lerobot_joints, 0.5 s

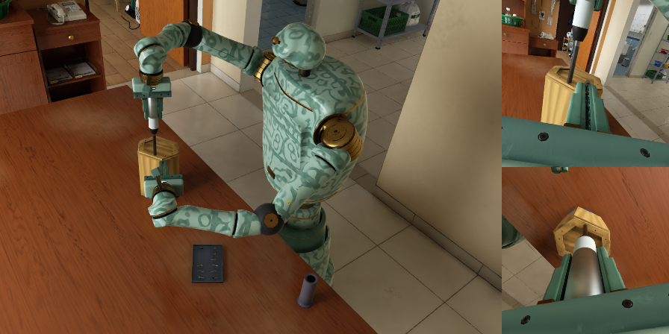R joints 124 22 -97 77 -110 120 -67, 545 -119 357, 0 0 -100, 99 -17 0, 31. L joints 62 16 -42 61 -79 95 -111, 552 4 247, -26 -97 0, -97 26 1, 2. Torso joints 281. Base. Camera 835 1080 1133, -38 -69 -62, -90 42 9
{"right_j1.pos": 123.7, "right_j2.pos": 22.5, "right_j3.pos": -96.9, "right_j4.pos": 76.8, "right_j5.pos": -110.2, "right_j6.pos": 120.0, "right_j7.pos": -66.9, "right_grip.pos": 28, "left_j1.pos": 62.3, "left_j2.pos": 16.3, "left_j3.pos": -41.9, "left_j4.pos": 61.0, "left_j5.pos": -78.8, "left_j6.pos": 95.3, "left_j7.pos": -110.6, "left_grip.pos": 2, "t1.pos": 280.7, "forward.pos": 0.0, "left.pos": 0.0, "turn_left.pos": 0.0}

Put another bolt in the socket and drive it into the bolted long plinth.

{"right_j1.pos": 129.0, "right_j2.pos": 19.8, "right_j3.pos": -98.8, "right_j4.pos": 70.2, "right_j5.pos": -108.5, "right_j6.pos": 125.4, "right_j7.pos": -73.6, "right_grip.pos": 0, "left_j1.pos": 62.2, "left_j2.pos": 16.0, "left_j3.pos": -41.9, "left_j4.pos": 61.1, "left_j5.pos": -78.9, "left_j6.pos": 95.0, "left_j7.pos": -110.4, "left_grip.pos": 5, "t1.pos": 280.8, "forward.pos": 0.0, "left.pos": 0.0, "turn_left.pos": 0.0}
